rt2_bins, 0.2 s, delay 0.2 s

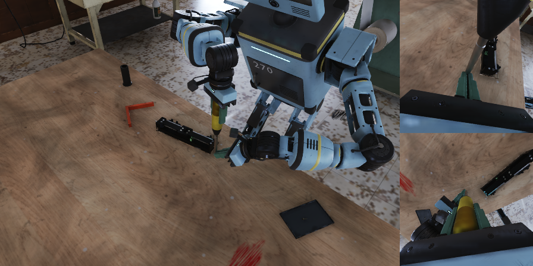R 527 45 266, 0 1 -100, -30 -95 -1, 35. L 528 58 96, 18 -77 -62, -97 -23 0, 2. Base. Camera 1111 494 879, -54 -49 -68, -67 74 1

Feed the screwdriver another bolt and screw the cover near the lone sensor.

0 128 128 128 128 128 128 197 128 128 128 128 128 128 230 128 128 128
